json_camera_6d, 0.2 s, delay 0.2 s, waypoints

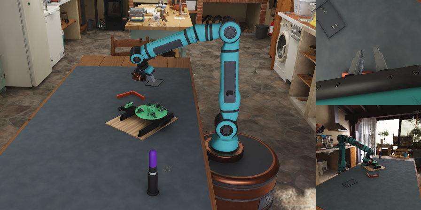R -41 -164 2049, 37 60 71, 74 27 -62, 26. Base. Camera 846, 1 -90 -43
{"arm": {"position": [-0.041, -0.164, 2.049], "rotation": [0.565, -0.751, 0.342, 0.737, 0.272, -0.619], "gripper": 0.026}, "base": [0.000, 0.000, 0.000]}

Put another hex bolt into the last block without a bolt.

{"arm": {"position": [-0.033, -0.194, 2.155], "rotation": [0.802, -0.593, -0.078, 0.217, 0.409, -0.886], "gripper": 0.026}, "base": [0.000, 0.000, 0.000]}
